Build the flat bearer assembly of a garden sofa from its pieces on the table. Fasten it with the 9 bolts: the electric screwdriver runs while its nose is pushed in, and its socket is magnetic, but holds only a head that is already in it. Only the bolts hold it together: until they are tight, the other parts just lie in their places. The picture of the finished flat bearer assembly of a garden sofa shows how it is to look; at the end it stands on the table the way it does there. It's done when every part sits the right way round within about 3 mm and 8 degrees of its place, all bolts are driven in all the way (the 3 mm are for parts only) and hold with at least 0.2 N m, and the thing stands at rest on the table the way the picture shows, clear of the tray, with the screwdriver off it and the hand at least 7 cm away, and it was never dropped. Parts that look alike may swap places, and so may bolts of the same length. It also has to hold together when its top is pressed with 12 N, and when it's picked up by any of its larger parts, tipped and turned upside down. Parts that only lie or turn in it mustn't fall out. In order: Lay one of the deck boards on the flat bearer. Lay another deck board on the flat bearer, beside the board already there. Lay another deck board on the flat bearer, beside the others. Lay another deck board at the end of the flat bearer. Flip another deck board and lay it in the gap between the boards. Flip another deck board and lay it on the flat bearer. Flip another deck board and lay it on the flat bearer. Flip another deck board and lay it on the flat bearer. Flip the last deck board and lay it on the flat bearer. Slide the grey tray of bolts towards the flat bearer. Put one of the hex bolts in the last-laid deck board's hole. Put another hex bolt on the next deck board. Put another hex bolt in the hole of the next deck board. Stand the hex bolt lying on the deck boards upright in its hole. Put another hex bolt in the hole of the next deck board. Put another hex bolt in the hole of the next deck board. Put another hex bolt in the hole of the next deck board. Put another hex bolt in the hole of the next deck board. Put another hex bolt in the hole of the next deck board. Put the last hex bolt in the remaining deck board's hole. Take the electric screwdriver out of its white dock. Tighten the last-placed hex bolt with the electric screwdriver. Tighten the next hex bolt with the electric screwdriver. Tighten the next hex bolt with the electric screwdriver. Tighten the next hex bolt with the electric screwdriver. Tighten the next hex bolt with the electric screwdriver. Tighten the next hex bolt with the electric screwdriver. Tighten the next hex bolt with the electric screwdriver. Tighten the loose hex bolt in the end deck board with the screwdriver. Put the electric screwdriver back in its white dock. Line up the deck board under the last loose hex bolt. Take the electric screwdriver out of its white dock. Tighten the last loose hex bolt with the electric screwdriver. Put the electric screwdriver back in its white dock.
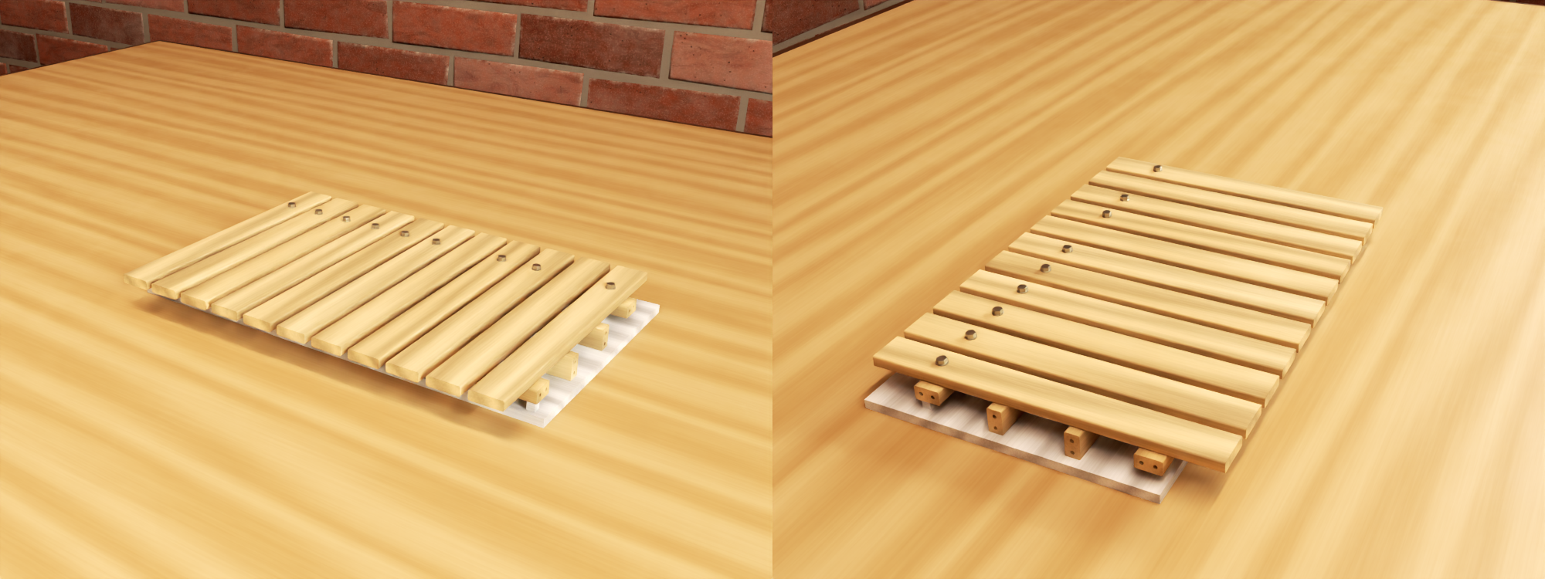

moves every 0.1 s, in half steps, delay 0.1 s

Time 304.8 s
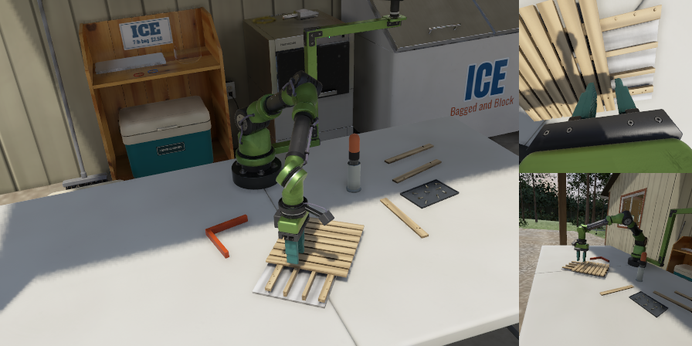C529 R505701501500600500463500407035e518618573

hold
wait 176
R502500500
R512500501500498500500
R526498501500496500500
R548496503500492500500
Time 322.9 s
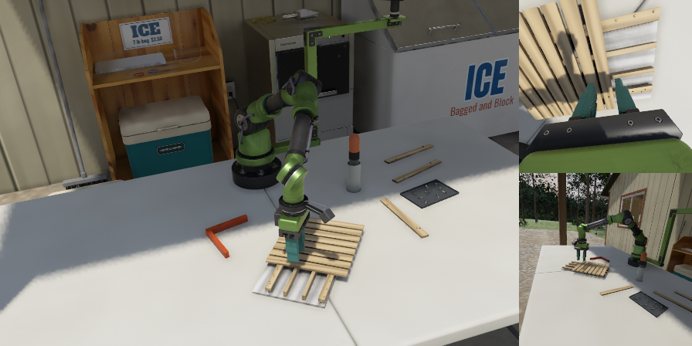C529 R506701501500600500463500407035e519618573

R568494507500488500500
R585494511500486500500
R595494514500484500500
R597492520500482500500
R594490525500482500500
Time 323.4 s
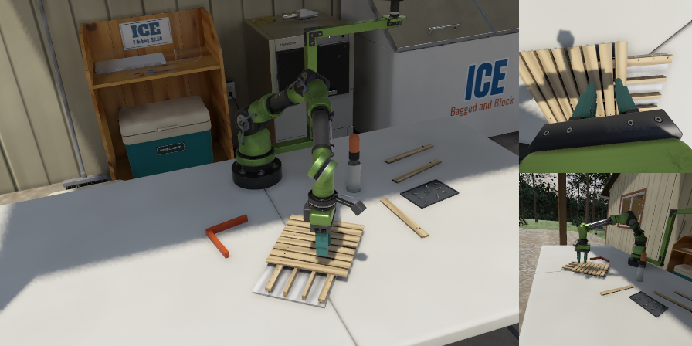C529 R525699503500600500474500403035e525619578

R594490529500484500500e533508527
R595492534500484500500
R595494540500484500500
R592494547500484498500
R587496553500482498500
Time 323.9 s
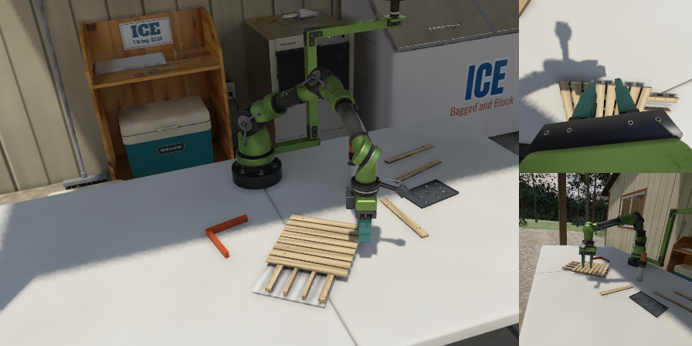C529 R551697512499600499490499401035e533621585

R585496555500482500500
R582496561500484500500
R580498566502484500500
R573498572502484500500
R567500577500484500500e512488541
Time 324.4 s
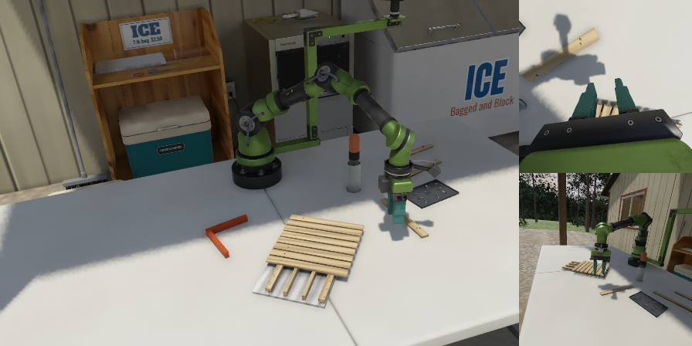C529 R576696530500600500508500400035e541621598

R562502581500484496500e497474534
R558502584501484494500e487468525
R552502588501482494500e482464520
R547502591503482492500e478464516
R541504595505484488500e475464512
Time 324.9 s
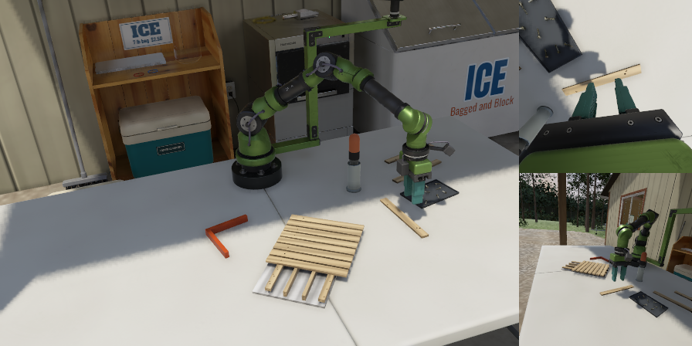C529 R591696551503600500522500402035e539614604

R535504596505484486500e471464509
R530504598506484484500e468466503
R524506597506484484500e466468499
R518508600508484485500
R512508604508486483500
